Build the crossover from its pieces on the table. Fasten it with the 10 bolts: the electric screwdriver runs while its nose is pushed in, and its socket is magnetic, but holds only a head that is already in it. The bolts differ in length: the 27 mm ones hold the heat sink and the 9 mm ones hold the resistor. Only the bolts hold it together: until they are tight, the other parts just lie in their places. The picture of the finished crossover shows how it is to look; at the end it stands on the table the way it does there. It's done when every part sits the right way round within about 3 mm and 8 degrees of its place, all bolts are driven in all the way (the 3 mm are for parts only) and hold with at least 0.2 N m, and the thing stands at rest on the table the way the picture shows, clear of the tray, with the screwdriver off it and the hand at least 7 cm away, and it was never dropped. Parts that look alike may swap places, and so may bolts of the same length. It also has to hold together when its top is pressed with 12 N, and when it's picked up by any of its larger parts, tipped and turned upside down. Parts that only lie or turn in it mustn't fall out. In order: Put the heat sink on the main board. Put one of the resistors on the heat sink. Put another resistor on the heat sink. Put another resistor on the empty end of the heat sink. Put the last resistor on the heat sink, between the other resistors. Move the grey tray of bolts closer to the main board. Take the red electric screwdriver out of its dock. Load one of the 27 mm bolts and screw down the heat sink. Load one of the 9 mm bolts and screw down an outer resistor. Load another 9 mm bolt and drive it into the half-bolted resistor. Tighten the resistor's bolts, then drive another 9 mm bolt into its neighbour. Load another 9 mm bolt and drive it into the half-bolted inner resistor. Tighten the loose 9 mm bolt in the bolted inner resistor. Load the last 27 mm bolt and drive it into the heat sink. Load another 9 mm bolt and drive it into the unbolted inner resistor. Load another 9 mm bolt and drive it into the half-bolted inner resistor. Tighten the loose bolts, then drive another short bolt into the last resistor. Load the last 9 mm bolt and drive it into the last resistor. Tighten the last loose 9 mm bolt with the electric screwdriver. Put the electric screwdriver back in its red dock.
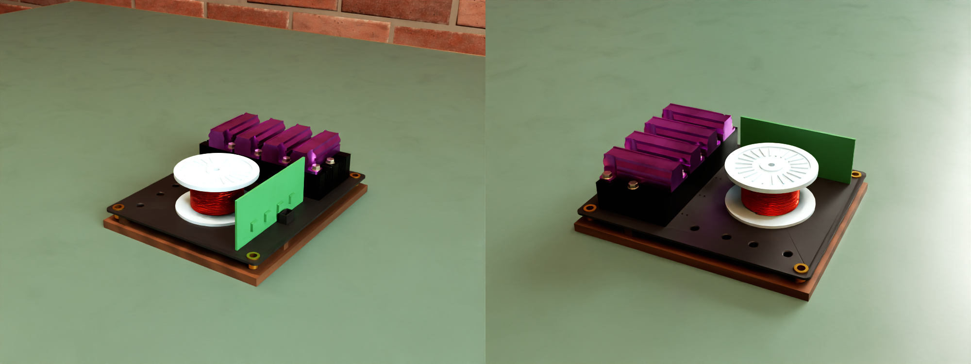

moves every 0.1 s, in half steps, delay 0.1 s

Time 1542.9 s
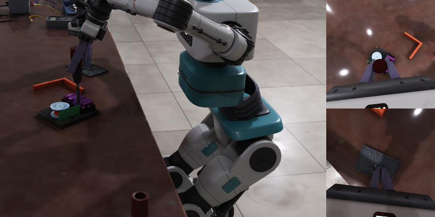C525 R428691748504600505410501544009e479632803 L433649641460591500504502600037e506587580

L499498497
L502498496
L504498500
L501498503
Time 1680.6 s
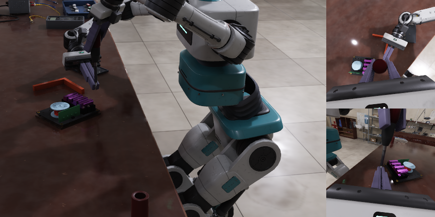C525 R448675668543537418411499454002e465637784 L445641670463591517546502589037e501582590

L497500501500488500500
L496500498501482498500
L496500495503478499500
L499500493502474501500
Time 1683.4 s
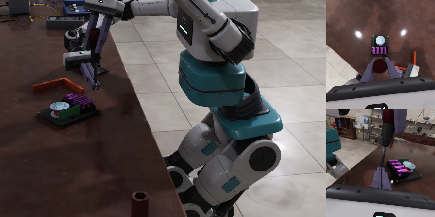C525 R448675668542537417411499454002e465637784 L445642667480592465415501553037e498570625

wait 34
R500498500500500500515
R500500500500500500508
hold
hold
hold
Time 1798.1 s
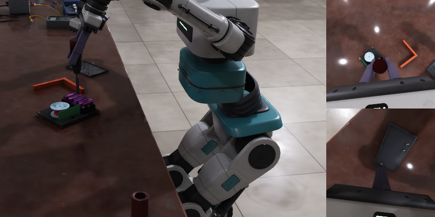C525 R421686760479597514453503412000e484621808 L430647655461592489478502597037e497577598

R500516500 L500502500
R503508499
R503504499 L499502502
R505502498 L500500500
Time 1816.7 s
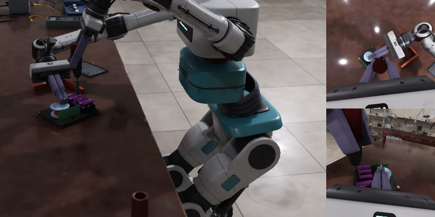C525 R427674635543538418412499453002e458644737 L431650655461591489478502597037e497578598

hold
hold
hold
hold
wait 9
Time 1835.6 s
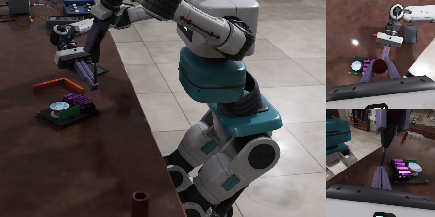C525 R448676669555549432423499436002e462643772 L444642671462591516544503590037e499582590

L496500498501484498500e503488511
L496500495503478499500
L499498493502472501500
L500500491500468500500
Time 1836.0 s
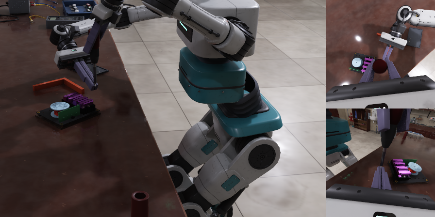C525 R448676669555549432423499437002e462643772 L443642671461591511532502595037e499580592

L501502494500466500500
L502500496500464500500
L502498496500462500500
L500500496501462498500
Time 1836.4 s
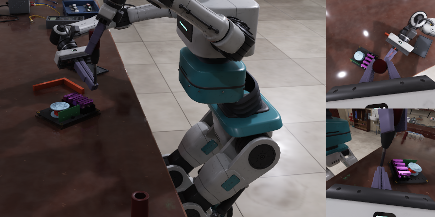C525 R448676669555549432423499436002e462643772 L444643670459591499501502600037e499575599

R500500500 L498500495501462498500e498480538
L500500496500462500500
L501498494500462500500
L503500490500464500500
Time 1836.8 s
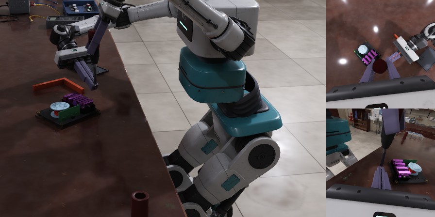C525 R448676669555549432423499436002e462643772 L443643669461591488475502597037e498572606

L503500490500464500500
L504500493500462500500
L504498497500462500500
L504498497500464500500
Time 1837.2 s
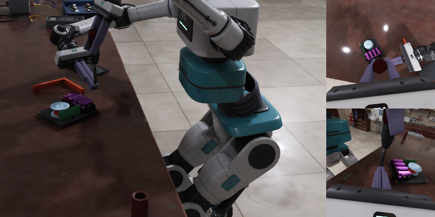C525 R448676669555549432423499437002e462643772 L444643668467592477445502584037e497570615

L505498496500464500500
L505498496500462500500
L505498496500462500500e500496534
L505498496500462500500
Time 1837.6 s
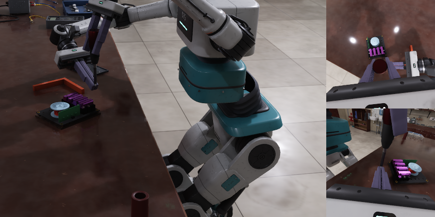C525 R448676669555549432423499436001e462643772 L444643667474591469426502567037e496570620

L505498496500464500500
L504500497500474500500
L500500500500496500500
L499500502500510500500
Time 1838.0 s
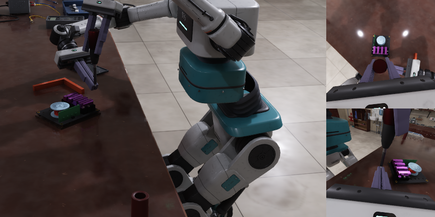C525 R448676669555549432423499437002e462643772 L445643667481591464414502550037e496570626

hold
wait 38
R500500500500500500515
R500500500500500500508
hold
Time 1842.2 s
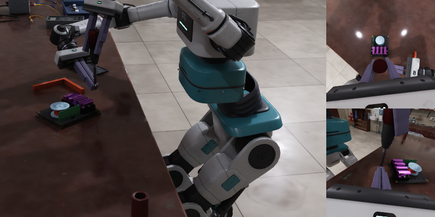C525 R448676669555549432423499437002e462643772 L445643667480591465415502553037e496570625

hold
hold
hold
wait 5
L500498500
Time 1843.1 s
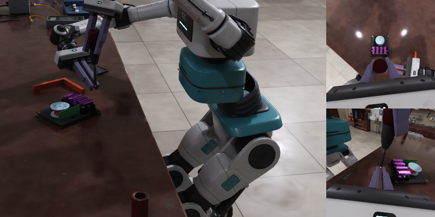C525 R448676669555549432423499437010e462643772 L445643667480592465415502553037e496570625

hold
hold
L500498500
hold
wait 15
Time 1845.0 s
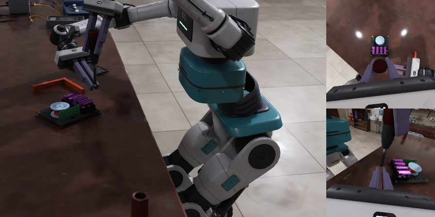C525 R448676669555549432423499437010e462643772 L445643667480592465415502553037e496570625

hold
hold
hold
hold
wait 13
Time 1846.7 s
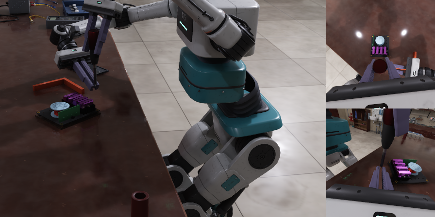C525 R448676669555549432423499437010e462643772 L445643667480592465415502553037e496570625

hold
hold
hold
hold
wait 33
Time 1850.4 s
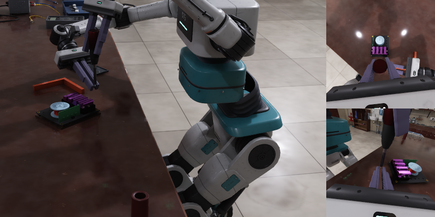C525 R448676669555549432423499437010e462643772 L445643667480592465415502553037e496570625

hold
hold
hold
hold
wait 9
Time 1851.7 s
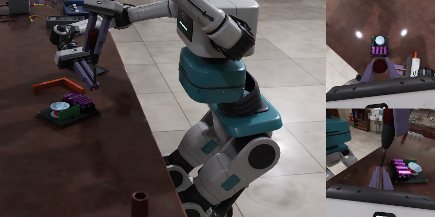C525 R448676669555549432423499437010e462643772 L445643667480592465415502553037e496570625

hold
hold
hold
hold
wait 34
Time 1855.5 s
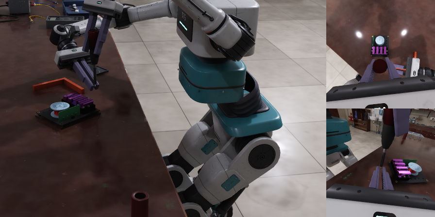C525 R448676669555549432423499437010e462643772 L445643667480592465415502553037e496570625

hold
hold
hold
hold
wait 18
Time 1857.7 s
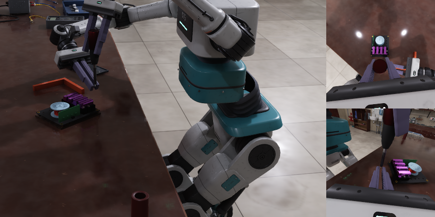C525 R448676669555549432423499437010e462643772 L445643667480592465415502553037e496570625

hold
hold
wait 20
R497496505 L500492500
R491490511 L500484500
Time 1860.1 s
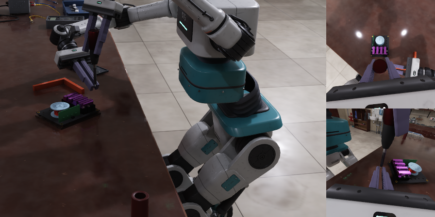C525 R448676669555549432423499437010e462643772 L445643667480592465415502553037e496570625

R482484529500498509500 L497474494503510499500
R473478549499496522500 L490464485504526497500
R468474567498488545500 L479464472505542496500
R469476586499478568500 L468476459505556496500
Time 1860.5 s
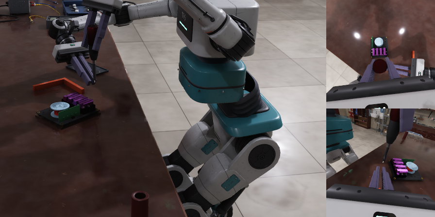C525 R444673675552553433424493436010e462640775 L444638665478592468421502561037e497569621

R469482593501472581500 L461490451504566497500e513516409
R475490591505466583490e537454570 L457498449503570499500
R480496590510460581500 L457508449499570502500
R483500589517456578500 L459518450499570506500
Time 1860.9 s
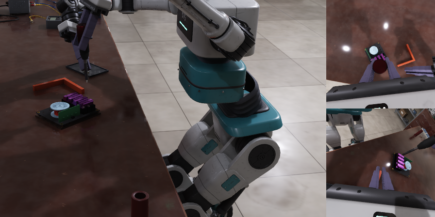C525 R438670695526577441454456422010e468631790 L436635654468593484458501591037e500572601

R485502585524454573500 L467530461499558506500
R486502579530450569500 L480540475497538505500
R485510576535448565500 L491540488498520504500
R486520579540448561500 L499528497499508502500
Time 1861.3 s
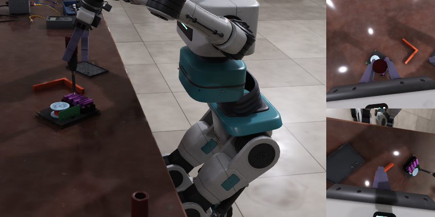C525 R434672715494591460512461409000e477625802 L428642645460592499500501600037e502582585

R488532567537454550500 L502514501
R493546546531464535500 L502504501
R497546526522478521500
R500534512
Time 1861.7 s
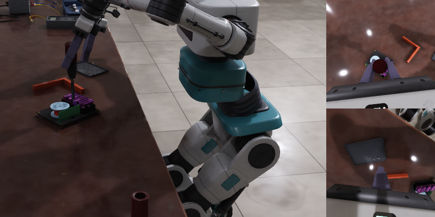C525 R430681731468592480553500415000e485625808 L428646644459591500503502600037e502584584

R503520504
hold
R501500498500500500500
hold
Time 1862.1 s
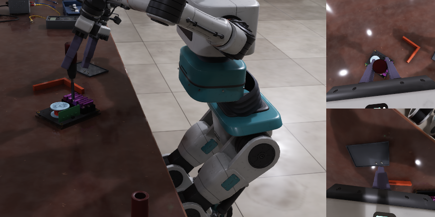C525 R430684732466592481555503416000e485625808 L428646644459591500503502600037e502584584

hold
hold
hold
hold
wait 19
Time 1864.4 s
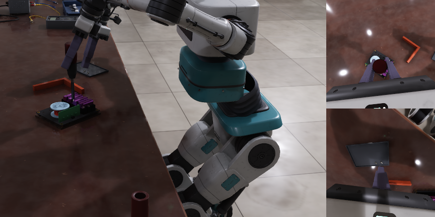C525 R430684732466592481555503416000e485625808 L428646644459591500503502600037e502584584

hold
hold
hold
hold
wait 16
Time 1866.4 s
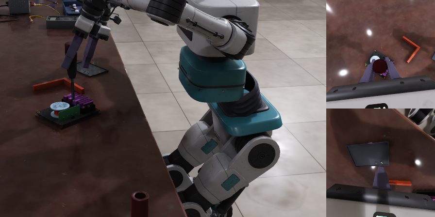C525 R430684732466592481555503416000e485625808 L428646644459591500503502600037e502584584

hold
hold
hold
hold
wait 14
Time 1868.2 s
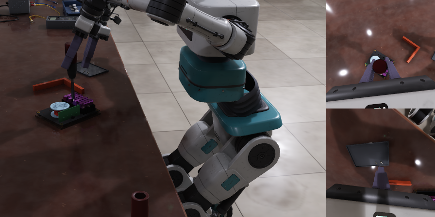C525 R430684732466592481555503416000e485625808 L428646644459591500503502600037e502584584

hold
hold
hold
hold
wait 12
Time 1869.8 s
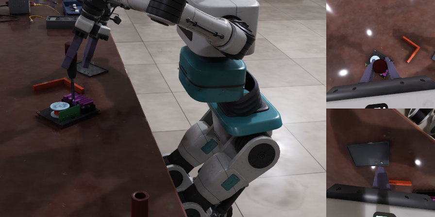C525 R430684732466592481555503416000e485625808 L428646644459591500503502600037e502584584

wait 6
R500502500
R500506500 L499500502
R500512500 L499502502
R500520500 L501504503
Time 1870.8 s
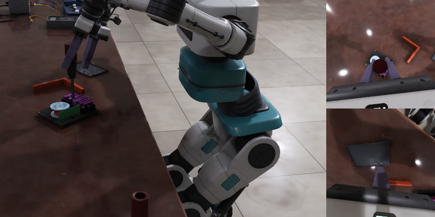C525 R430685732466592481555503416000e485626808 L428647645459591500503502600037e502584584

R501522498 L501504503
R500518500 L499502502500502500500
R500512500
R502506501 L500500500
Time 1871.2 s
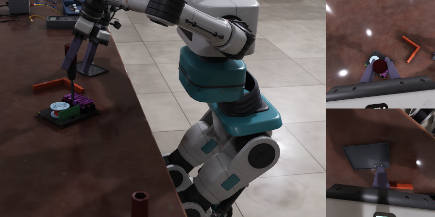C525 R430689732466592481555503416000e485627808 L428648645459591500504502600037e501584584

R505502503 L500500500
R511500506 L501500498
R512500507
R513502509 L504500500
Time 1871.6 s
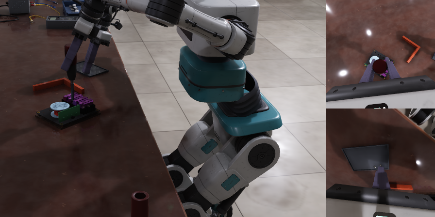C525 R432689732466592481555503416000e486627809 L428648645459591500504502600037e501585584

R513502509 L503500504
R515502510 L498498504
R511502509 L496498503
R509502505 L498498499
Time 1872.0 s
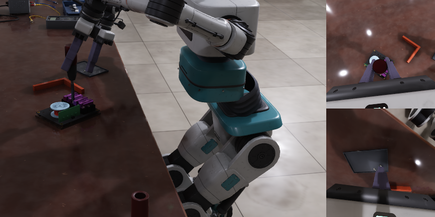C525 R434689734466592481555503416000e489626811 L428648645459591500504502600037e501585584

R504498502501500498514 L500498496
R502490501502498496509 L504498497
R499482497506496489500 L506500501
R499482497515494476500 L503498504
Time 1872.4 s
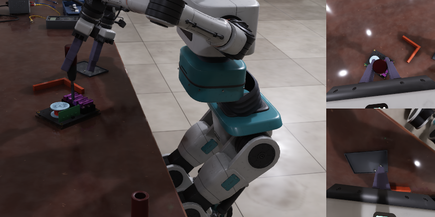C525 R435688735468593482555503417006e490626811 L428648645459591500504502600037e501585584

R498484499521492470500 L498500504
R501488498518490476500 L496500500
R503492499513494484500 L499498497
R502496501507498492500 L505498496
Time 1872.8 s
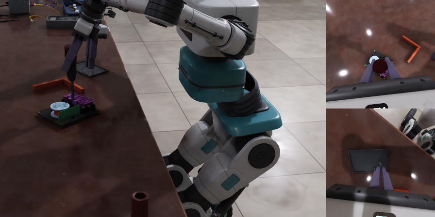C525 R436684735488599494561503421008e477625801 L428649645460591500504502600037e501585584

R500500500
L504498502
L503500506
L501502503
